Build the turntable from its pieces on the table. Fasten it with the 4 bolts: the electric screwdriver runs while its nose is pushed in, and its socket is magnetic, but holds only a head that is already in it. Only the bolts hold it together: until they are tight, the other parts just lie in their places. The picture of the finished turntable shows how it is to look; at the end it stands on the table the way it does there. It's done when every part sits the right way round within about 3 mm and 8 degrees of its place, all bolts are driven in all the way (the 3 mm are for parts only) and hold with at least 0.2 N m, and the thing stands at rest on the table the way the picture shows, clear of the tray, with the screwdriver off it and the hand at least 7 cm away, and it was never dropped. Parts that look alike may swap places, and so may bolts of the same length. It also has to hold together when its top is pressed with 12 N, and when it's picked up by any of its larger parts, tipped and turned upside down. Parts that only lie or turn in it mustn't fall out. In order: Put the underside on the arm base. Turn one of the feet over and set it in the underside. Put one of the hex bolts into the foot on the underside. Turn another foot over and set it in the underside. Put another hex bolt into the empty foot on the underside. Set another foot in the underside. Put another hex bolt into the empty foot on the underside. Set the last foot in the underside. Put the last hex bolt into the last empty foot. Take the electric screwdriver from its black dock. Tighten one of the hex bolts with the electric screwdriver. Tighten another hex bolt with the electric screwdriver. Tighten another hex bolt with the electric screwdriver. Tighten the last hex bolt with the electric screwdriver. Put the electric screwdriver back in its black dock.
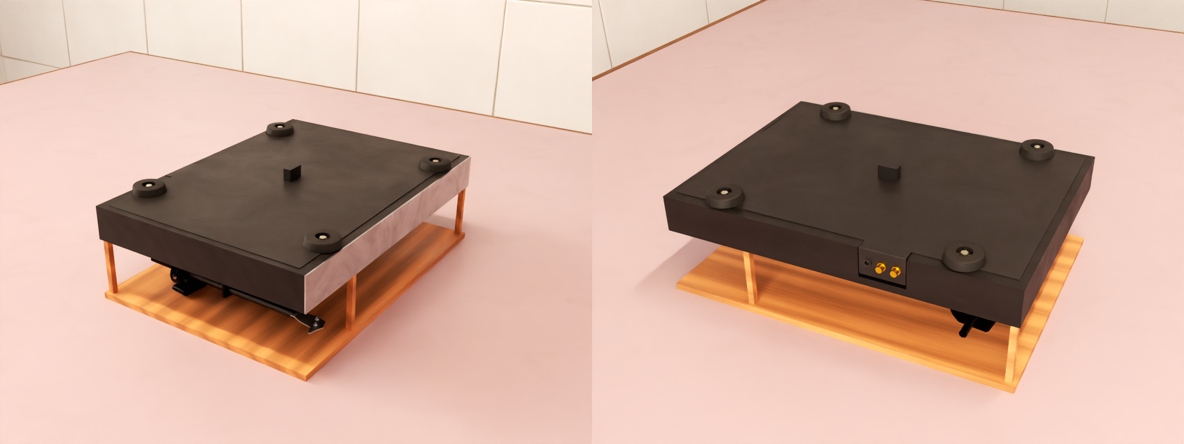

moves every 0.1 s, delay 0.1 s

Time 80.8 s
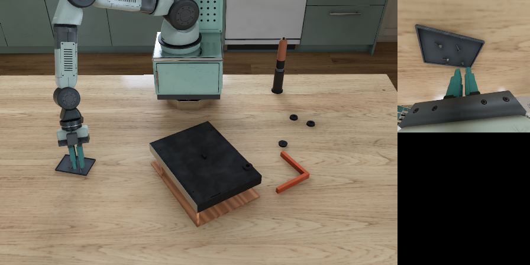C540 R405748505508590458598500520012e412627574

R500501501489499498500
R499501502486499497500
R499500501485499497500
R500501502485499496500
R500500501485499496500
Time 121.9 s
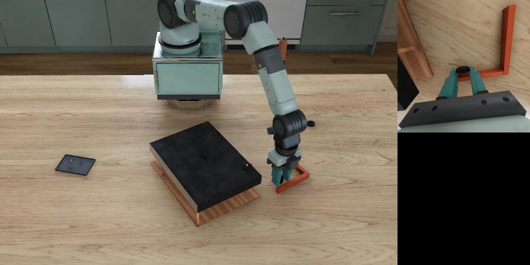C540 R570750489500600500585500553031e539637542

R506500488
R506501488
R506500489
R507499488
R507497489
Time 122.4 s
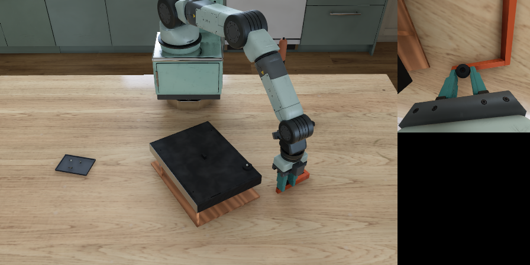C540 R573750484500600500585500553032e540644541

R507494489
R505487491
R501479496500499500500
R495471502500498500500
R490463508500497500500
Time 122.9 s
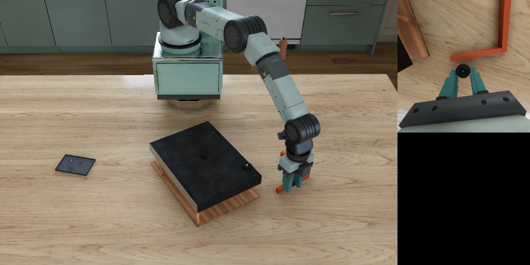C540 R575745479500600500584500553031e539646540

R485458514500496500500
R479458519500495500500
R472463522500494500500
R465475525501492500500
R461485526501491500500
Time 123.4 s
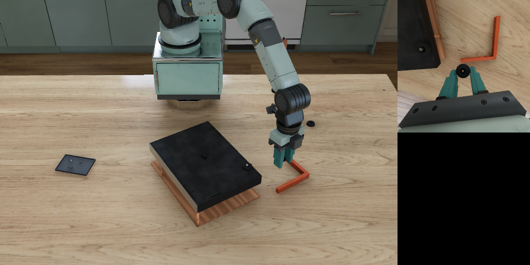C540 R566724487500600499580500560031e533620546

R459493527500490501500
R460498528500490501500
R461501532501490500500
R461502534501491500500
R463501537500492500500
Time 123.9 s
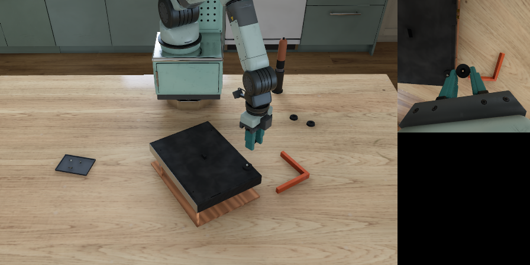C540 R545720502500600500568500574031e520602552

R464499540500492500500
R465497540501491501500
R467498538501492501500
R473503533500493500500
R480509525500495500500
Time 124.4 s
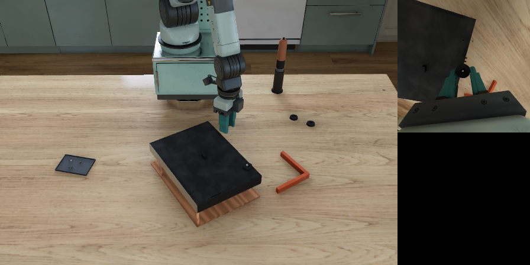C540 R526720522500600500556500583031e510590559

R487513515501497500500
R492513508
hold
R500502501500499501500
hold
